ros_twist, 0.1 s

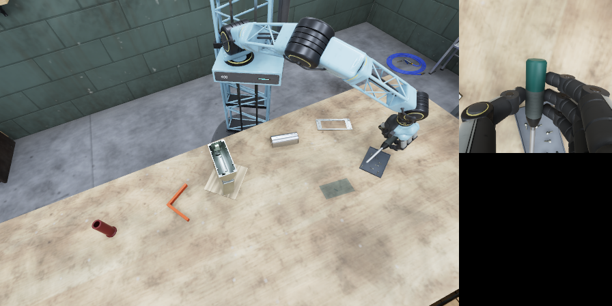R 336 772 79, -25 22 -94, 67 75 0, 25, tips 0 -26 176, 30 22 178, 0 22 178, -30 22 178. Base. Camera 1110 251 970, -53 -20 -82, -21 97 -10

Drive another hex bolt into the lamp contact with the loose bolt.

twist: {linear: {x: 0.025, y: -0.021, z: -0.032}, angular: {x: -0.01, y: -0.01, z: -0.04}}
gripper: {position: 0.010}
thumb: {thumb_x: 0.000, thumb_y: 0.000, thumb_z: 0.000}
index: {index_x: 0.000, index_y: 0.000, index_z: 0.000}
middle: {middle_x: 0.000, middle_y: 0.000, middle_z: 0.000}
ring: {ring_x: 0.000, ring_y: 0.000, ring_z: 0.000}
cmd_vel: {linear: {x: 0.000, y: 0.000}, angular: {z: 0.00}}
